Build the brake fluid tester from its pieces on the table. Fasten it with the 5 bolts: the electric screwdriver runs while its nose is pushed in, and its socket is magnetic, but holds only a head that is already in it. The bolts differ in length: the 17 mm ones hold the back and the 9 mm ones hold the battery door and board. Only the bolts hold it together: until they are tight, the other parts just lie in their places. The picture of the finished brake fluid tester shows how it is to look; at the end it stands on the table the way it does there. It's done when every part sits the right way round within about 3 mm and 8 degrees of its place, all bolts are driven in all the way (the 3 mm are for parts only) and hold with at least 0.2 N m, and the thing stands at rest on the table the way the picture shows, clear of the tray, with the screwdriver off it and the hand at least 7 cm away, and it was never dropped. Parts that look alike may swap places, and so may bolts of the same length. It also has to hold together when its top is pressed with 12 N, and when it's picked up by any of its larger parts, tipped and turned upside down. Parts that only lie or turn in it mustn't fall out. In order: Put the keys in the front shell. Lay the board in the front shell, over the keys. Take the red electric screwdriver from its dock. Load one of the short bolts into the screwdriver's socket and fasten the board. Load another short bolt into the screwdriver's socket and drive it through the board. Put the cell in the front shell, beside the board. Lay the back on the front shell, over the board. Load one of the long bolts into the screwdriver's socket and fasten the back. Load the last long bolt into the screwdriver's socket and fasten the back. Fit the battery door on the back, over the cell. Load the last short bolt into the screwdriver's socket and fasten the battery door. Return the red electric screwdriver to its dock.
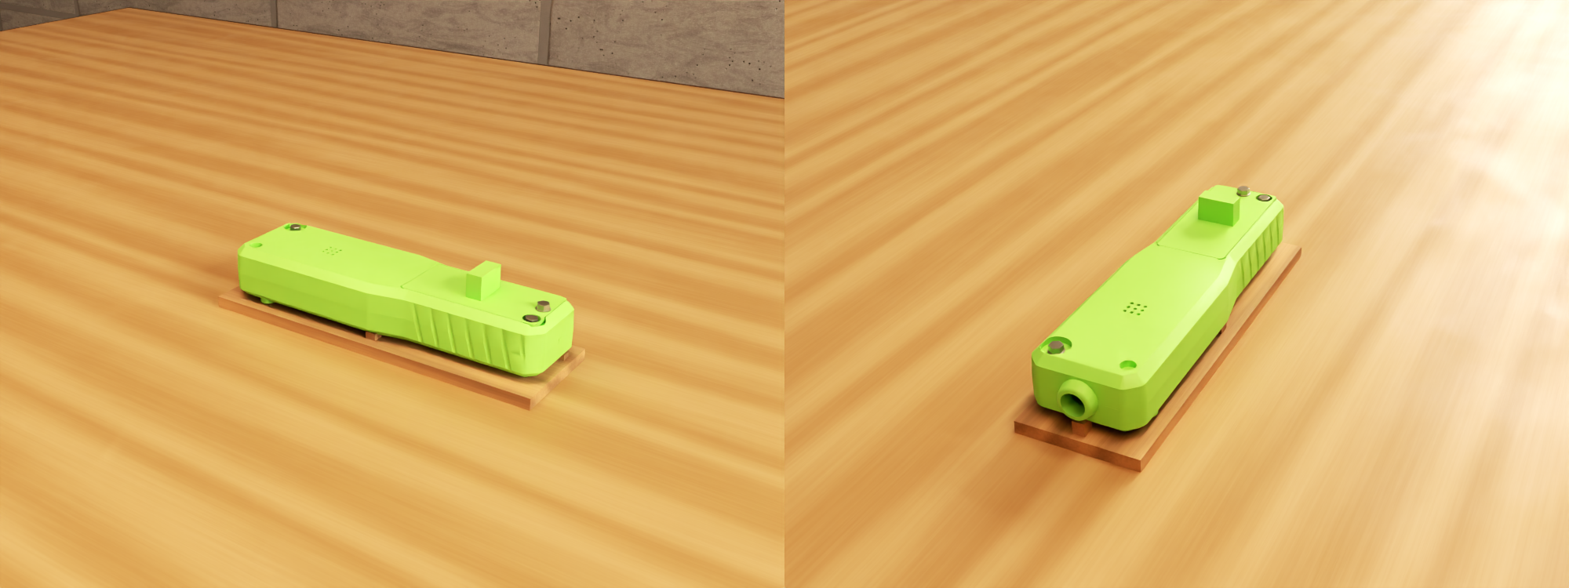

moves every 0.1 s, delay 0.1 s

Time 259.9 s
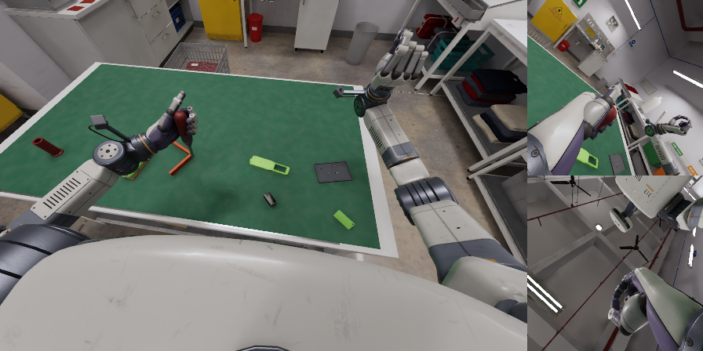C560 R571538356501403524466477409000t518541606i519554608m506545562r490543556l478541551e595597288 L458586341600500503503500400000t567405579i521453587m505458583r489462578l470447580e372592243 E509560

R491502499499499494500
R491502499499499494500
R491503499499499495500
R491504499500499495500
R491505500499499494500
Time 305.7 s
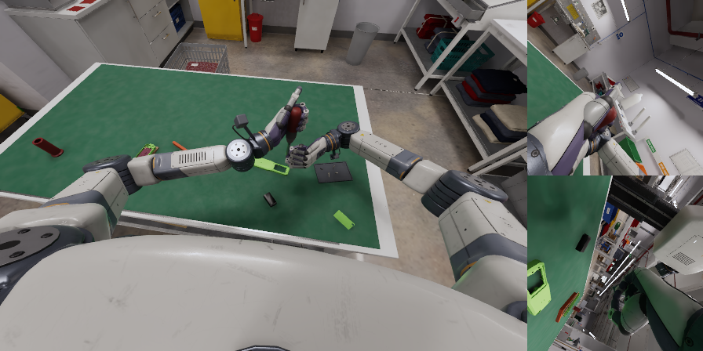C560 R519627344407520529470502405000t518541605i519554608m506545562r490543556l478541551e606588286 L535582342598483493494501400000t566404579i521455586m505460581r489465575l470451578e406597305 E509560

Rt500498500i500502500
Rt500496500i499504500
hold
Rt500498500
Rt500497500i500503500m500499505r500499504l500499503
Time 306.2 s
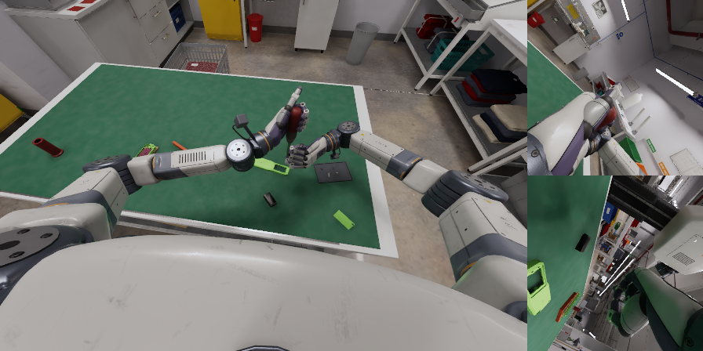C560 R519626344407520529470502405000t518538605i518557608m506545562r490543556l478541551e606588286 L535582342598483493494501400000t566404579i521455586m505460581r489465575l470451578e406597305 E509560

Rt500497501m500498507
Rt500497501m500498508r500497504l501497504
Rm500500506r500499505l501499504
Rt500497500i500502500m500500502r500499505l501500504
Ri499502500m500500502r500501503
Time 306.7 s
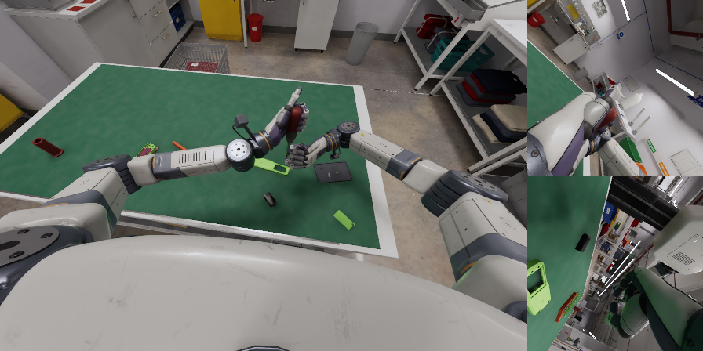C560 R519626344406520529470502405002t518534606i518560608m506543572r490540563l479539557e606588287 L535582342598483494494501400000t566404579i521455586m505460581r489465575l470451578e406597305 E509560

Rm500501502r500500502l500500502
Rm500501502
R501500499
R503499499
R507498498
